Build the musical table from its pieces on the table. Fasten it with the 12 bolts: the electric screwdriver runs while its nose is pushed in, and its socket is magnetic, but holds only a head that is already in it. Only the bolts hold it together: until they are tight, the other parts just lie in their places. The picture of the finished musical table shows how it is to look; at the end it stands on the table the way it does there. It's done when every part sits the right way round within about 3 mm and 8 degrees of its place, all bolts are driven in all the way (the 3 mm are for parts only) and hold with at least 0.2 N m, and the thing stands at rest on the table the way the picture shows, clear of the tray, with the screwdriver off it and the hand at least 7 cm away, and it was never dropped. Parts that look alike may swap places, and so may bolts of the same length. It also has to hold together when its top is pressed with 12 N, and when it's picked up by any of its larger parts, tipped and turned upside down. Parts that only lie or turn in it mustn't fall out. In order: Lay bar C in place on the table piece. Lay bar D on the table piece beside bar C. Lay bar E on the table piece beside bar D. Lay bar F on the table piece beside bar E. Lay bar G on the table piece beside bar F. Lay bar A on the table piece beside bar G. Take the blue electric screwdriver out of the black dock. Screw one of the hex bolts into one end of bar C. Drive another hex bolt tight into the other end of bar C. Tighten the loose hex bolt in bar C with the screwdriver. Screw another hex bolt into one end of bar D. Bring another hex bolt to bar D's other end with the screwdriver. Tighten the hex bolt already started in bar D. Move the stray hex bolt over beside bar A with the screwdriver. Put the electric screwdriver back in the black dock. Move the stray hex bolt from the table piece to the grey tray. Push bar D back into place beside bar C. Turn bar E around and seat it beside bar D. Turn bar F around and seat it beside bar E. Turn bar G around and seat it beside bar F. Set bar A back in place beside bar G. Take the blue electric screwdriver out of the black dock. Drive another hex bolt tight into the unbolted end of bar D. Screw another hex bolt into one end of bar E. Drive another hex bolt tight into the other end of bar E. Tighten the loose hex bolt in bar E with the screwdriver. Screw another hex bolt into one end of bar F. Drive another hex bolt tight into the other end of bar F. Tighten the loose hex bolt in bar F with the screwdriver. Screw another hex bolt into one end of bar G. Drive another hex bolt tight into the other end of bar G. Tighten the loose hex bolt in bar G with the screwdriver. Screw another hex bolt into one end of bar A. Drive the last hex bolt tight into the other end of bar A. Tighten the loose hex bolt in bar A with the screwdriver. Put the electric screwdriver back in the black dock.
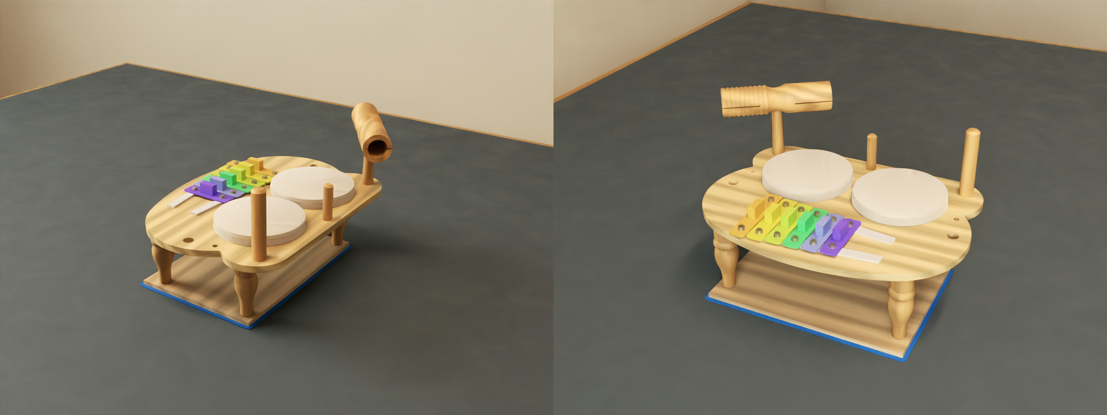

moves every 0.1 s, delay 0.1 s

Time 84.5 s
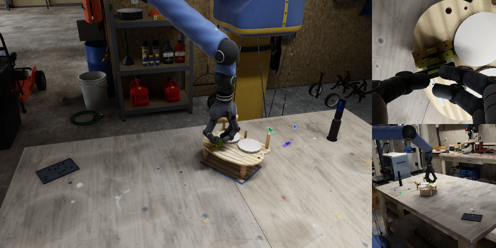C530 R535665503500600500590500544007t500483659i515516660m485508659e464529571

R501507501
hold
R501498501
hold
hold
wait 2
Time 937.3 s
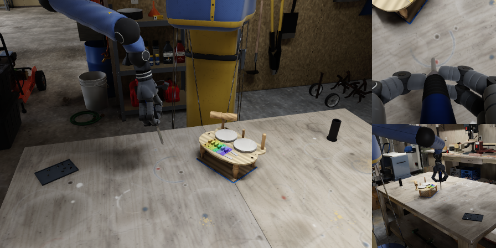C530 R475645507515599492481495402014t500479658i515516659m485516660e376536567

R550491503501482511500e558470445
R550489505501483511500
R552489509501483510500e561485459
R553491510500484508500e562472461
R552492510499484506500e565454463
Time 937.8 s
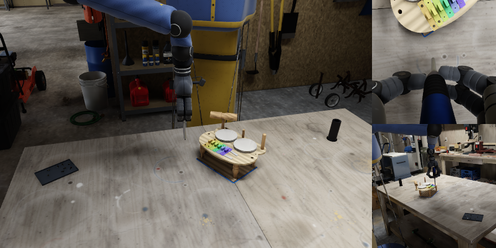C530 R499641510499600496512496401014t500479658i515516659m485516660e402526546

R550492510500485503500e563448469
R547492509500486501500e551465479
R542498509500488500500
R535503508501491499500
R522509505501495499500
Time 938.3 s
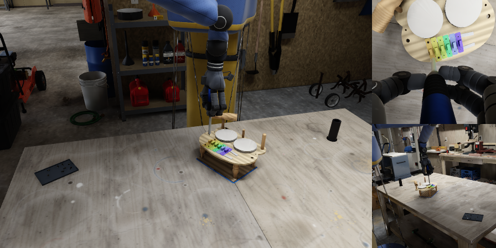C530 R525639515494600493539496408014t500479658i515516659m485516660e433508531

R510513503500497500500e510510499
R503507501
hold
hold
hold
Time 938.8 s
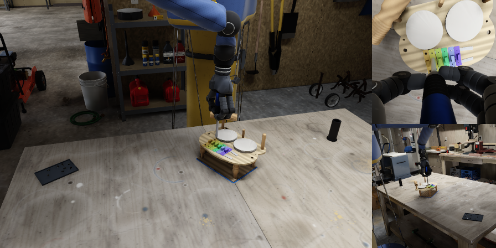C530 R531644516495600494544497410014t500479658i515516659m485516660e439511530

hold
R501499501t500517490
hold
hold
hold
hold
Rm500486493
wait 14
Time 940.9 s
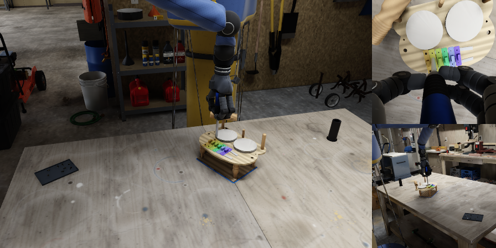C530 R530644516495600494544496410014t500479658i515516659m485516660e438511530

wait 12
R502500501
R502502501
R502503502
R503503502
R503503502
R502503502
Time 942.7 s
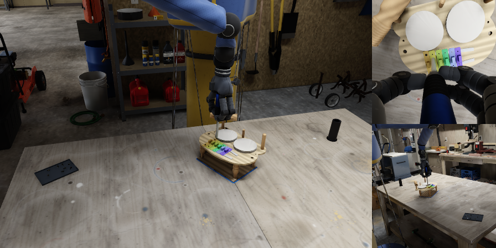C530 R531646516495600494544497410014t500479658i515516659m485516660e439513530

R502503502
R502503501
R501503501
R501502502
R501501502
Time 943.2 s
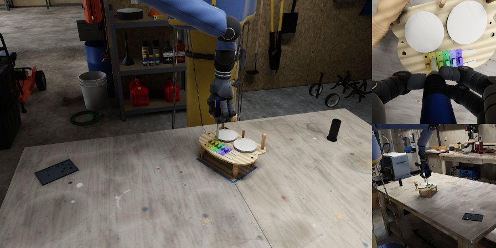C530 R531648517495600494544497410014t500479658i515516659m485516660e440515530

R502501501
R501501500
hold
R501500501
R501498501
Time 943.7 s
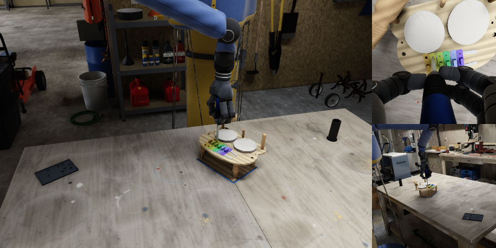C530 R531650517495600494544496410014t500479658i515516659m485516660e440516530

hold
hold
hold
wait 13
R502499501
R503500501
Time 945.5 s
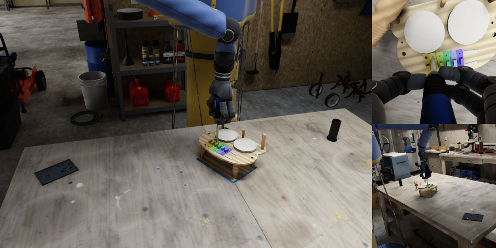C530 R531649517495600494544496410014t500479658i515516659m485516660e439516530

hold
hold
R501500502
hold
R500499501
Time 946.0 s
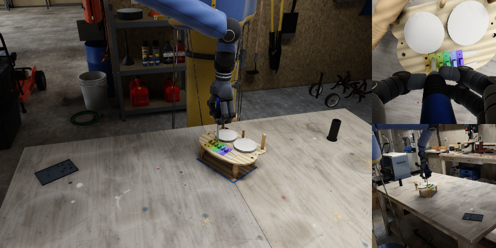C530 R532650517495600494544496410014t500479658i515516659m485516660e440516530

hold
R500499500
hold
R501499500m500487493
R502499500
